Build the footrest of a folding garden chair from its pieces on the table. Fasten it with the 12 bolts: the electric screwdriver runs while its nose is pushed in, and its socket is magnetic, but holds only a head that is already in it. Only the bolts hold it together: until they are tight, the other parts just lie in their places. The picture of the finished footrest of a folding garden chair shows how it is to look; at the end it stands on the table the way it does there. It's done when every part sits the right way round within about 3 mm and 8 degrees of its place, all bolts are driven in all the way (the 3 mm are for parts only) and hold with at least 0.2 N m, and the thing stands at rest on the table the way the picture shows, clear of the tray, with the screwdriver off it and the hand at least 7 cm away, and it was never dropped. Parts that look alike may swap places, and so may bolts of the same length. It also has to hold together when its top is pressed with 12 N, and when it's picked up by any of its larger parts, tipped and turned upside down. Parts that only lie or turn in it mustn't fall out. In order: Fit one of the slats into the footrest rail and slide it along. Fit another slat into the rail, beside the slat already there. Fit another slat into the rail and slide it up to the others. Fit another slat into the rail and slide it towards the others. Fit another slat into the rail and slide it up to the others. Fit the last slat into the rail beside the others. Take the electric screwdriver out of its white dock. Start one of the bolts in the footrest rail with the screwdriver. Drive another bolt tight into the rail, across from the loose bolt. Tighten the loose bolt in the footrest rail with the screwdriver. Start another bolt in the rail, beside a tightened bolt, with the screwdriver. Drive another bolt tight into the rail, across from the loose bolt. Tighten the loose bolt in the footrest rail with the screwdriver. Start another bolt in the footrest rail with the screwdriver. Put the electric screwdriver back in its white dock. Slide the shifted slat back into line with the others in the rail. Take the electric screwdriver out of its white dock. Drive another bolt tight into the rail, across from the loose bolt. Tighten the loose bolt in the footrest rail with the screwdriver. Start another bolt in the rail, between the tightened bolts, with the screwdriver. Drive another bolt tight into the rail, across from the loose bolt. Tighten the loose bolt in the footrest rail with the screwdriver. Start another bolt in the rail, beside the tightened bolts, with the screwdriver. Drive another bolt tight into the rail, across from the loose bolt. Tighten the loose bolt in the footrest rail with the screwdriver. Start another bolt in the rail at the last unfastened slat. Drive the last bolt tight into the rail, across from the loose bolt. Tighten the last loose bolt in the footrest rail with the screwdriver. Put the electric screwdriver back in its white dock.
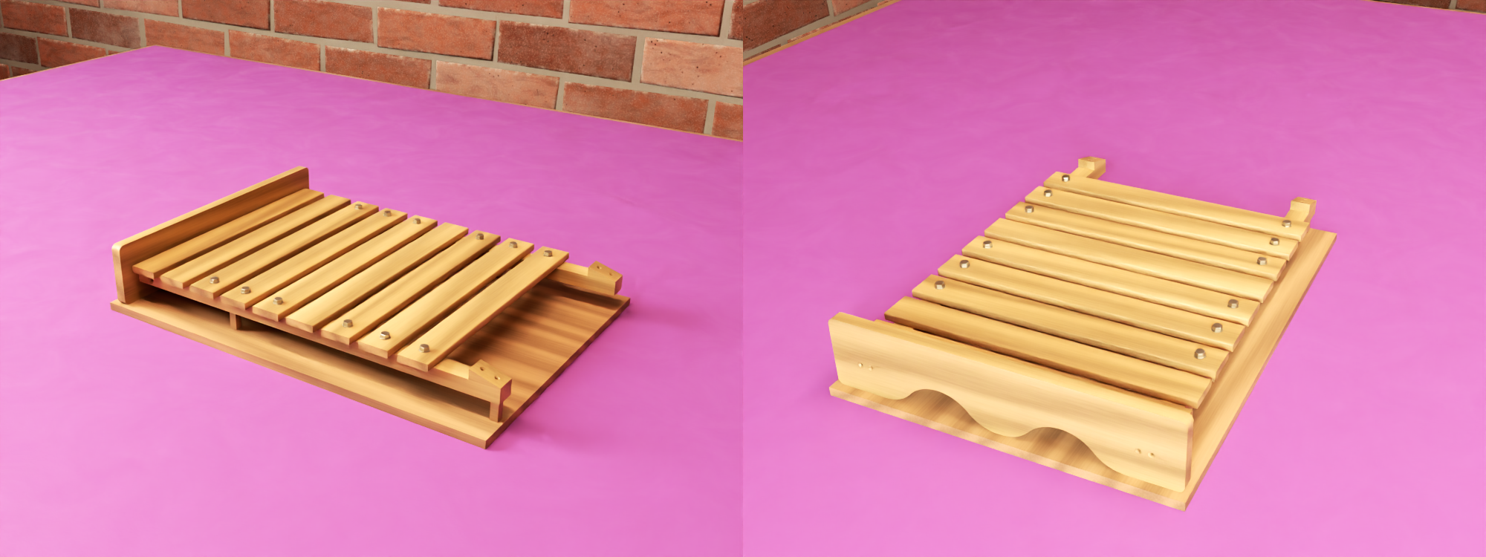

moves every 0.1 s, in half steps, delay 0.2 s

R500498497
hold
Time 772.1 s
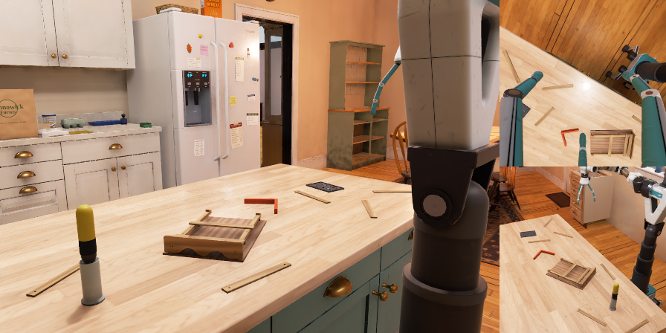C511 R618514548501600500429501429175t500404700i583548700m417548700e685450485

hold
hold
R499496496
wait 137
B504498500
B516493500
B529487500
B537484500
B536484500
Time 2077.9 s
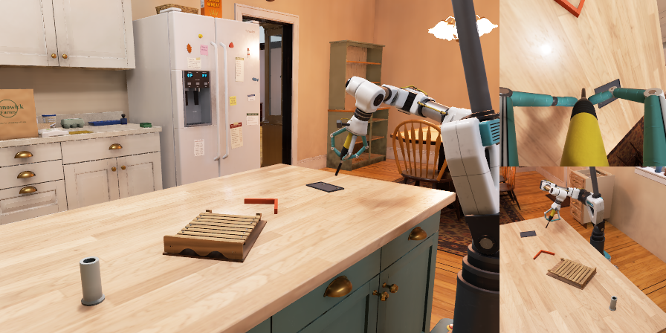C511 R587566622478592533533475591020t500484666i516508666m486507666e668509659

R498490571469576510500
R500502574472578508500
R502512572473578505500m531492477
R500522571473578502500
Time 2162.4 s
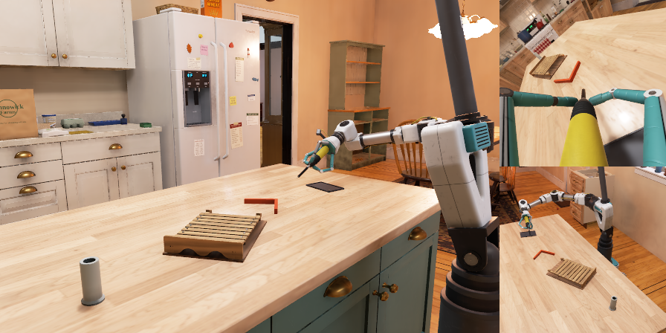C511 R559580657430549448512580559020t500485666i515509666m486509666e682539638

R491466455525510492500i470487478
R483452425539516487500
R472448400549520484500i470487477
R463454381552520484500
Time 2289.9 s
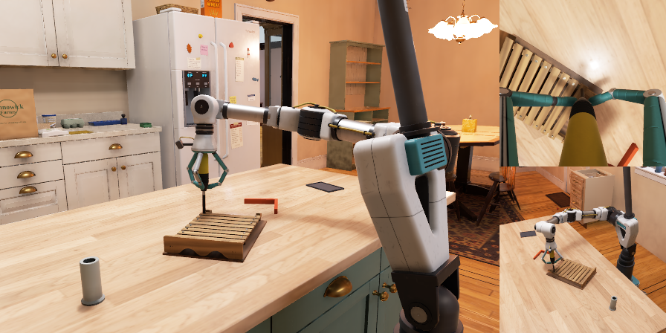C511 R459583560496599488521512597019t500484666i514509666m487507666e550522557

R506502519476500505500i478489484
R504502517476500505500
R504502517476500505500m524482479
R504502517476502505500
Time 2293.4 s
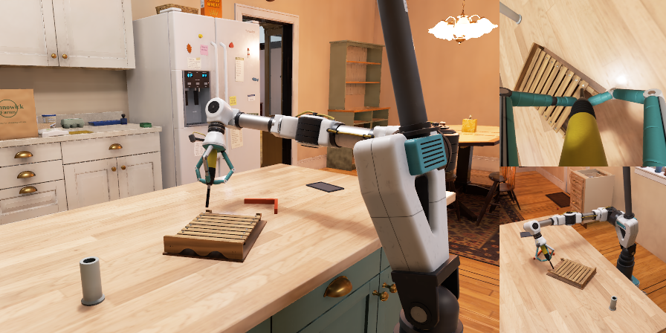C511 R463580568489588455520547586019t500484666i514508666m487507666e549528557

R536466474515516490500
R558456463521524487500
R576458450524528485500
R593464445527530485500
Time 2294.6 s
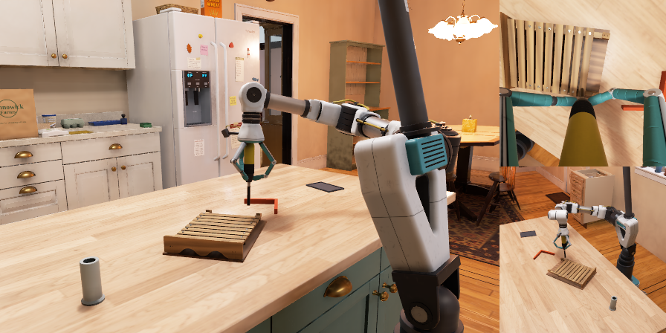C511 R500575549496600496563506577019t500484666i515508666m487507666e586520576

hold
hold
Ri478486483
hold
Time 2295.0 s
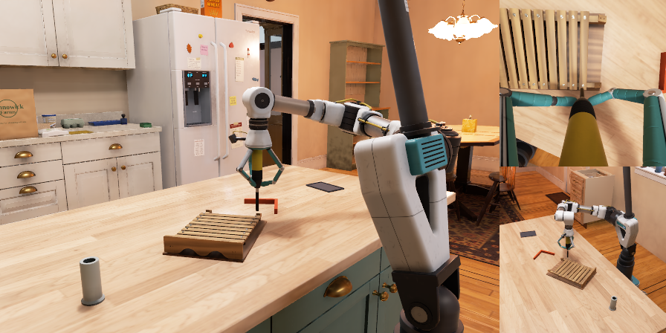C511 R504577547498600501568501573019t500484666i515508666m487507666e587520576

hold
hold
hold
hold
hold
Ri478485483
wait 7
Ri477485482
hold
R502498496500500503500
R506502498501500507500
R510506496503500513500
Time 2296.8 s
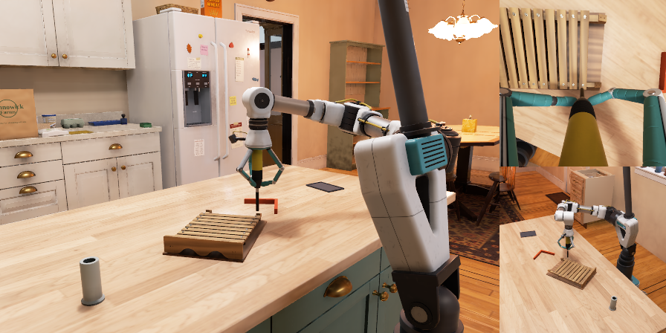C511 R504577547498600501568501573019t500483666i515508666m487507666e587520576

R511506498503500516500
R513508497503500516500e543508510
R510508496503500516500
R510510496504500517500
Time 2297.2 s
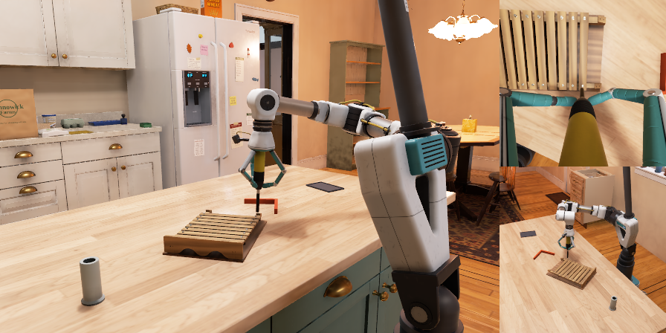C511 R505578547491600502568504573019t500483666i515508666m487507666e593522578

R510508496505500514500
R509506498502500511500
R505504496
R503504497
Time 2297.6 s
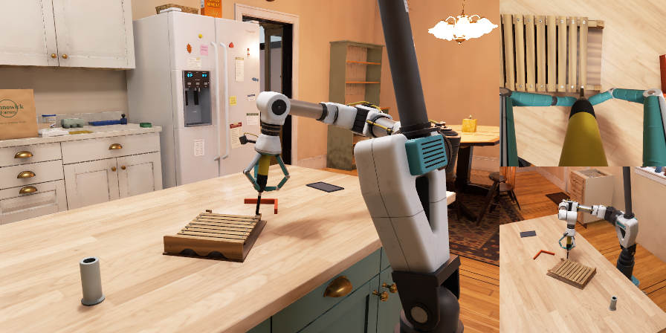C511 R506580547483598505567508574019t500483666i515508666m487507666e598523579

hold
R500498497
hold
Rm523485480
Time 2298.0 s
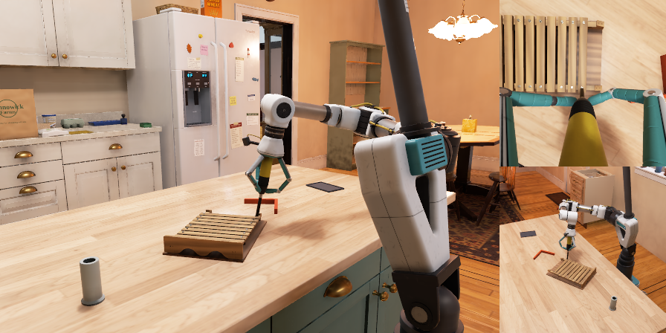C511 R506582547480598505567510574019t500483666i515508666m487507666e600524579

hold
hold
hold
hold
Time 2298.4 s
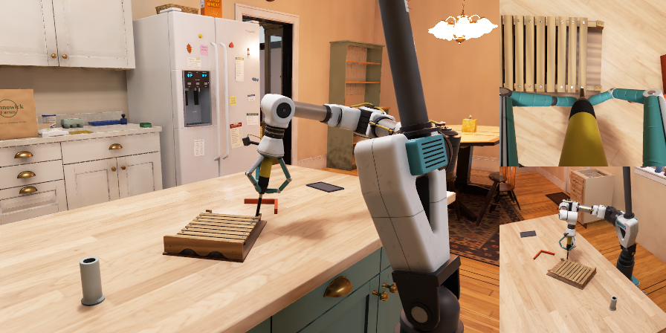C511 R506582547480598505567510574019t500484666i515508666m487507666e600524579

R497496497
R496496498
hold
R496498498
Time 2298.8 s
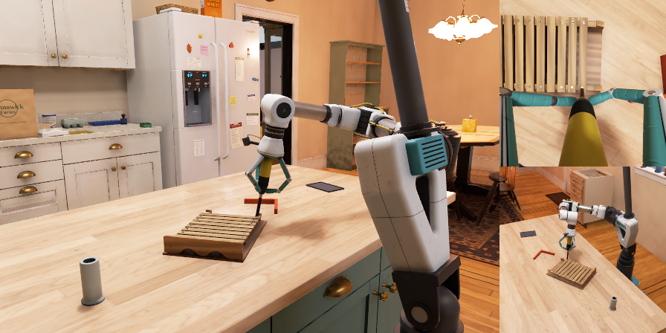C511 R506582547480598505567510574019t500484666i515508666m487507666e600524579

R496496498
R493496498500500494500
R489496499498500489500
R486494499497500481500
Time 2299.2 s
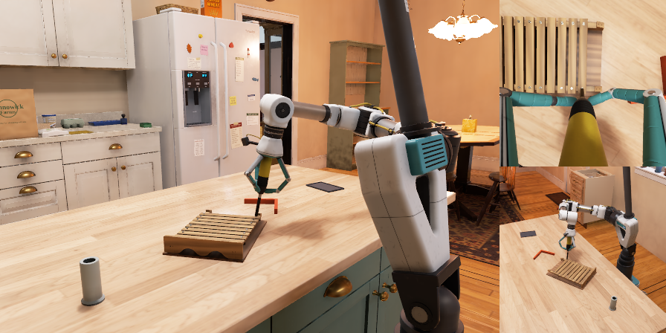C511 R505582547480598505567510574019t500484666i515508666m487507666e599524579

R486496499496500480500i477484482
R486494499496500480500
R487494501496500480500
R489496499497500484500
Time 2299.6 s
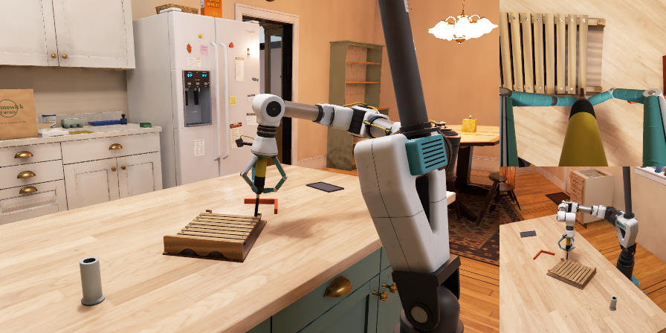C511 R504582548490599503568505574019t500484666i515508666m487507666e591523577

hold
hold
hold
hold
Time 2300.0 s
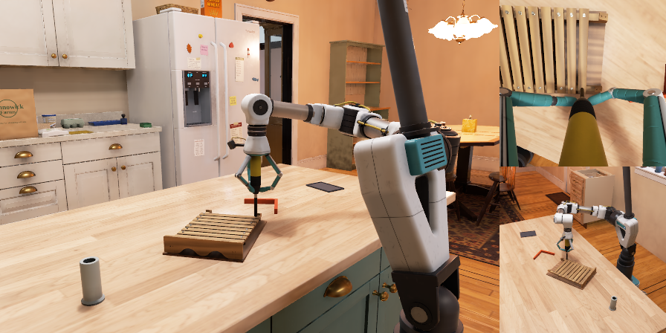C511 R503582548498600501568501573019t500484666i515508666m487507666e586522576

hold
Rm523485481
Ri477484481
hold
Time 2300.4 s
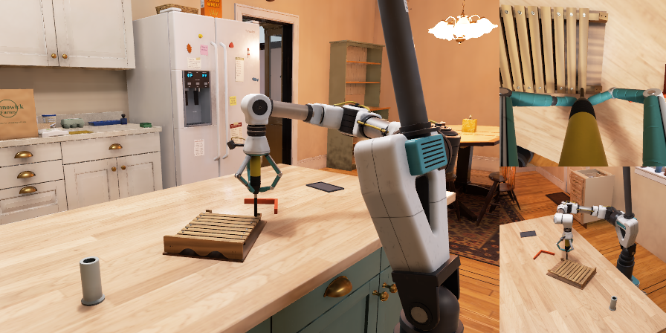C511 R503582548498600501568501573019t500483666i515508666m487507666e586522576

R500498497
R500502497
R500502497502502499500
R500504497
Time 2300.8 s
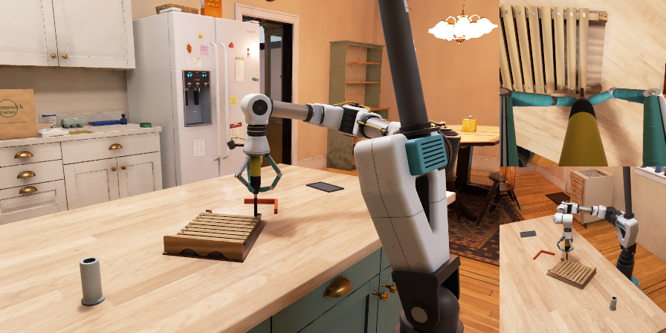C511 R503582548498600501568501573019t500483666i515507666m487507666e586522576

hold
hold
R502504499499502498500
hold
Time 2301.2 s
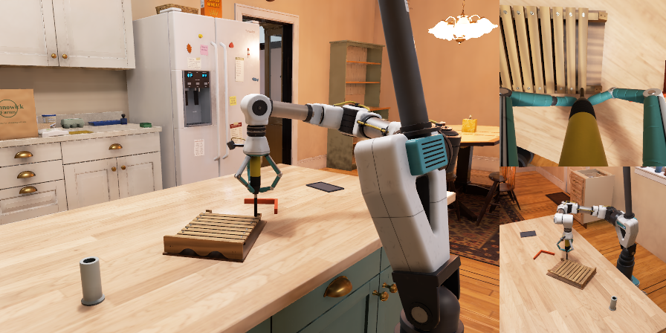C511 R503582548498600501569500573019t500483666i515507666m487507665e586522576

hold
hold
R502504496
R502504496500502500500
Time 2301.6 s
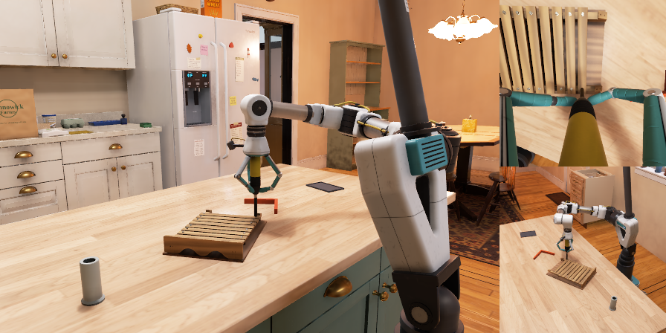C511 R503582548499600501569501572019t500483666i515507666m487507665e586522576

hold
hold
hold
hold
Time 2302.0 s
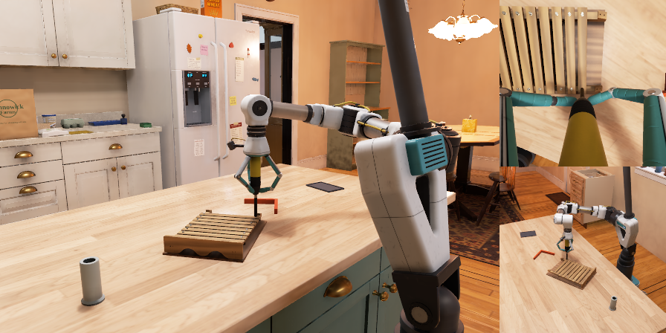C511 R503582548498600501570501572019t500484666i515507666m488507665e586522576

R500504497
R500504497502502499500
hold
hold
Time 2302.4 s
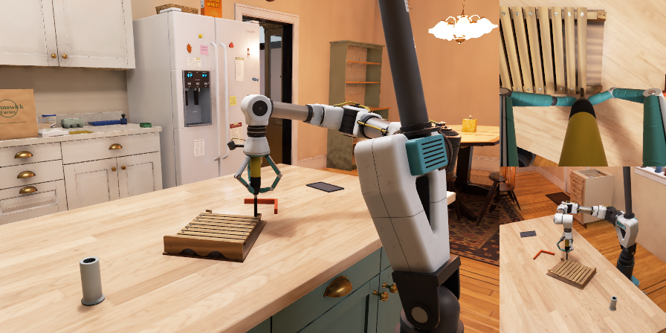C511 R503583548498600501570501572019t500484666i515507666m487507665e586522576

hold
R502504499499502498500i476485481
Rm522485481
hold
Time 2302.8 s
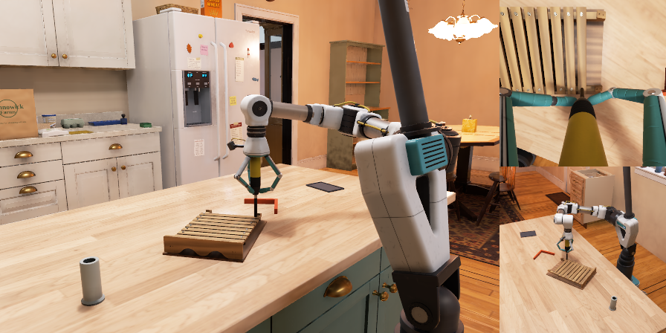C511 R503583548498600501570500571019t500483666i515507666m487507665e586522576

hold
hold
R500504497500502500500
hold
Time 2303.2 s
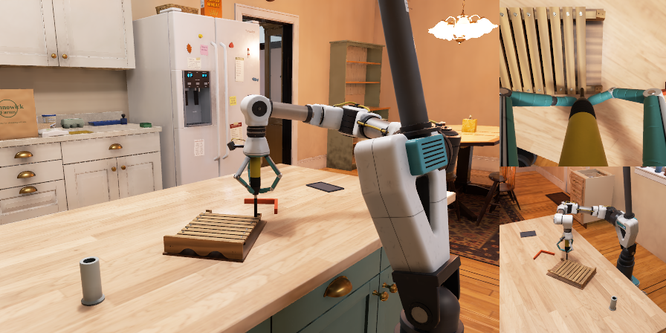C511 R503583548498600501571501570019t500483666i515507666m487507665e586522576

hold
R500504497
hold
hold
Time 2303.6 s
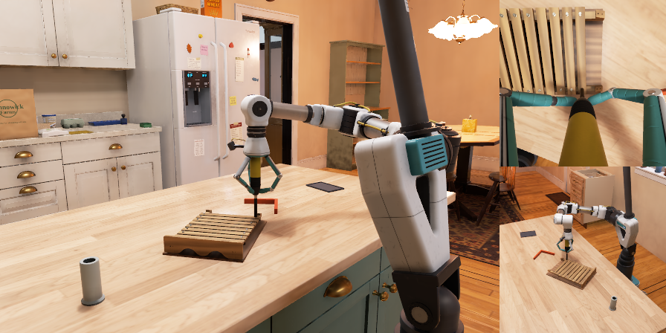C511 R503583548498600501572501570019t500484666i515507666m487507665e586523576

R500504497502502499500
hold
R500504497
R499496498500500500500m519482482
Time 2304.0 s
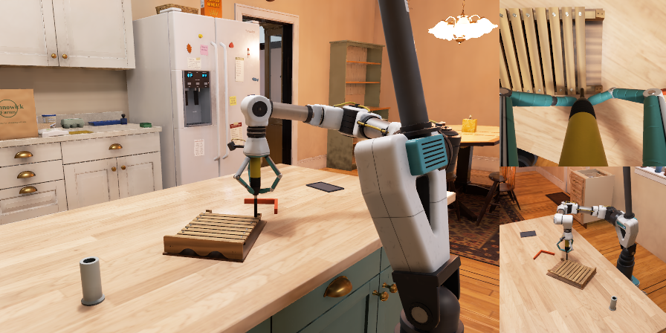C511 R503583548498600501572501570019t500483666i515507666m488507665e586523576

Rm520483482
hold
Ri474487480
hold
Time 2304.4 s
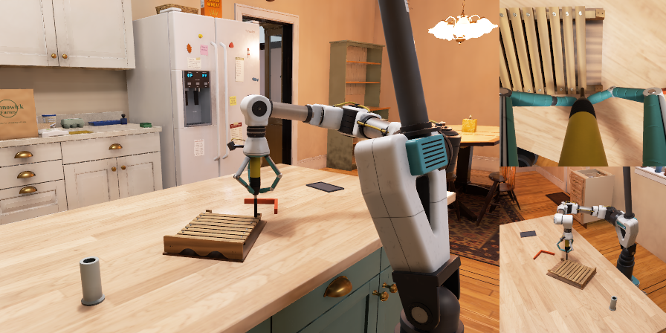C511 R503583548499600501572501570019t500483666i516506666m489508665e586522576

hold
Rm520482482
R500498497
Ri474487480
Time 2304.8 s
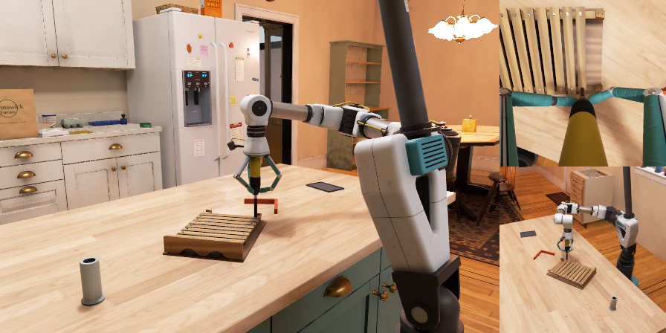C511 R503583548499600501572501570019t500483666i516506666m489508665e586522576

hold
hold
hold
Rm519482482
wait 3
R500496497i473487480
hold
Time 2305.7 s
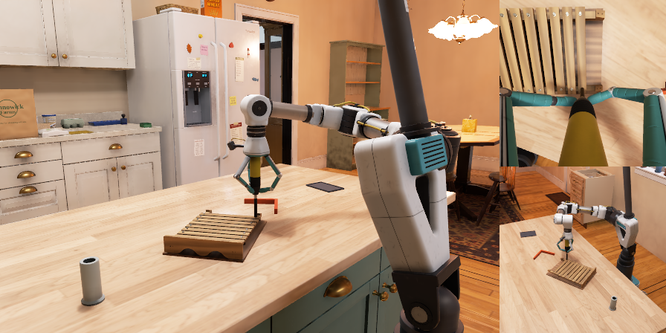C511 R503583548499600501572500570019t500483666i516507666m488507665e586522576

hold
hold
Ri473488480
Rm519482482
hold
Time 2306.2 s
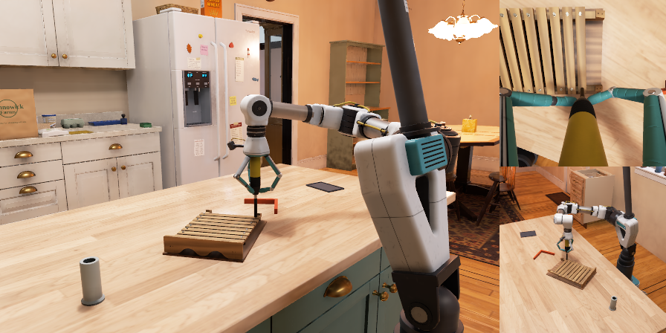C511 R503582548499600501572500570019t500483666i516507666m488507665e586522576

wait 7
R500498497
R500502497m519481482
R500504497
R500504497500502500500
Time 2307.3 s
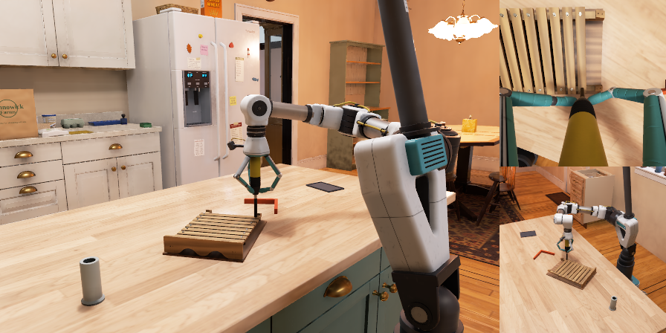C511 R503583548498600501572500570019t500483666i515507666m488507665e586522576

R500506497
hold
hold
R500502497500502500500
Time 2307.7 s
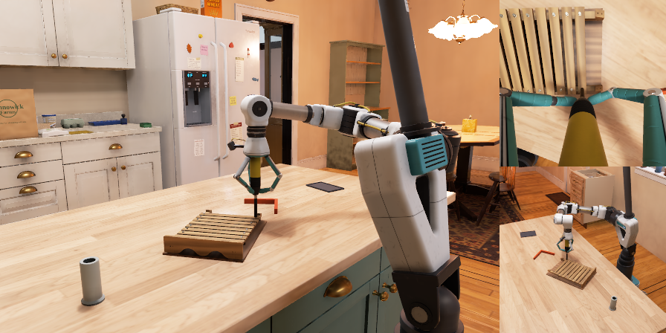C511 R503583548498600501572501569019t500483666i515507666m488507665e586523576

hold
R500496497500500500500
hold
hold
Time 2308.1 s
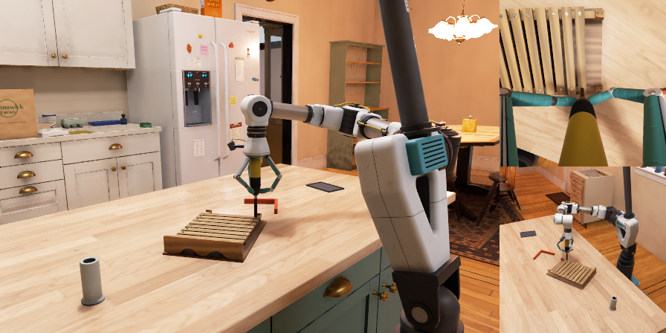C511 R503583548498600501572501569019t500483666i515507666m488507665e586523576

Rt500522484
hold
Ri473487479
hold
R500498497
hold
R500496497
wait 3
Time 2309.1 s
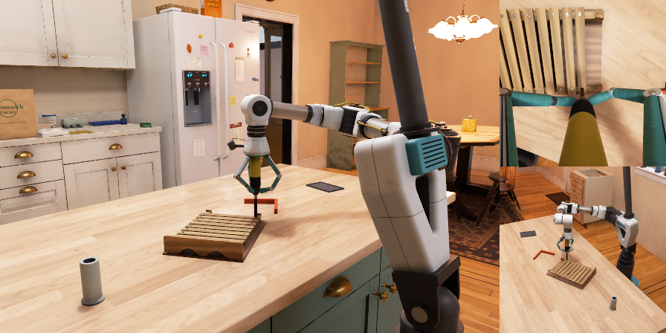C511 R503583548498600501572501569019t500483666i515507666m488507665e586522576

hold
hold
hold
hold
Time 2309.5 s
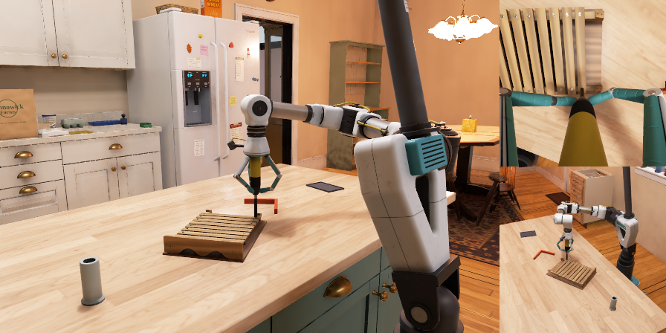C511 R503583548498600501572501569019t500483666i515507666m487507666e586522576

R500498500497500500500
R501498504491500502500
R502498509486500502500
R504496510483500504500
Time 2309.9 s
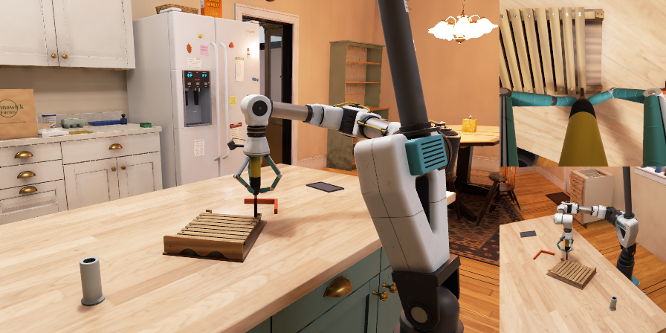C511 R503583548498600501572501570019t500483666i515508666m487507666e586522576

R505498512481500503500
R504498510481500503500
R504498510481500503500
R504498510483500504500m519482483
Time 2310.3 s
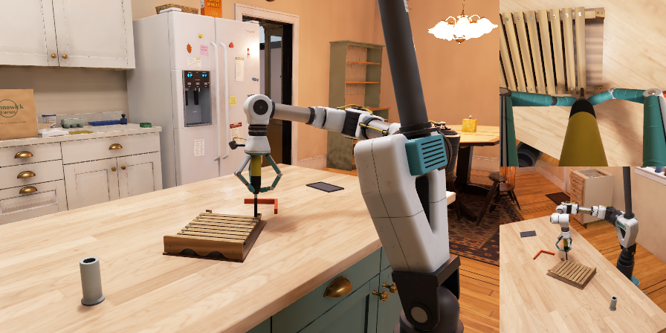C511 R503583549496599490572509569019t500483666i515508666m487507666e590526578

R504500510483500504500
R504500510484500503500
R502500511483500502500
R504500510481500503500
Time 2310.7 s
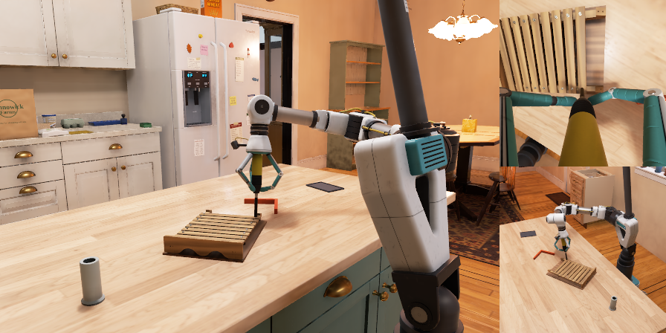C511 R503583551494598480571518568019t500483666i515508666m487507666e594529578

R502502511481500503500m519483483
R504502510481500503500
R504502510481502503500
R504502510481502503500
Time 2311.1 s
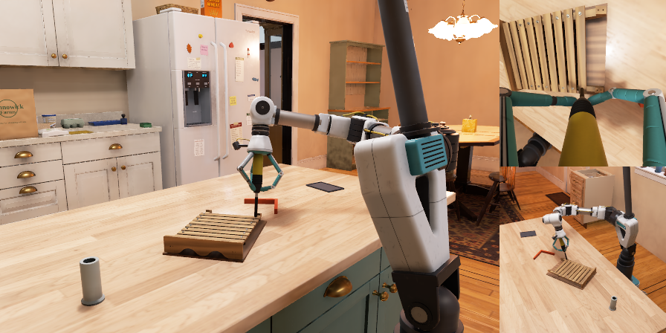C511 R503583552492595470571526566019t500483666i515508666m487506666e596532579

R504504510483500504500
R504504510484500503500
R502500506489500502500i474486479
R501494502493500501500
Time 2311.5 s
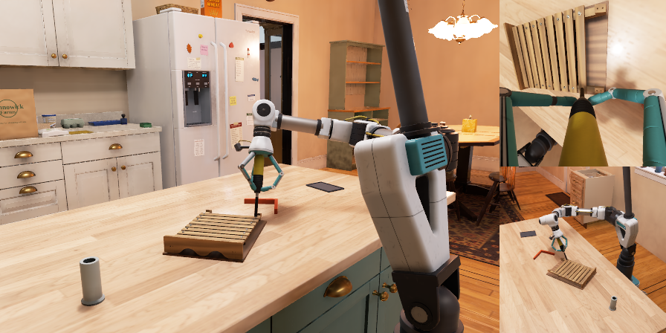C511 R504584554490591460570535562019t500483666i515508666m487506666e598536579

R503488500
R506482498
R511476498
R516474500
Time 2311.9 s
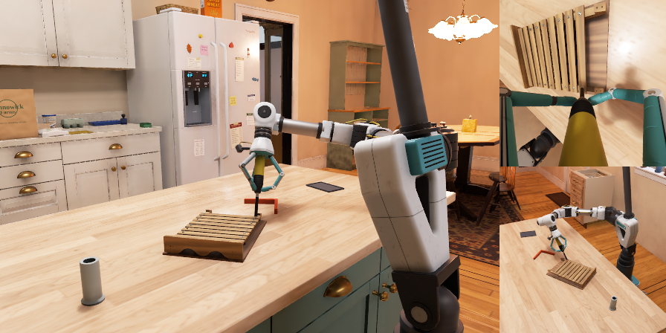C511 R504584555490589456570538560019t500483666i515508666m487506666e598537579

R514478501
Rm520484483
hold
hold
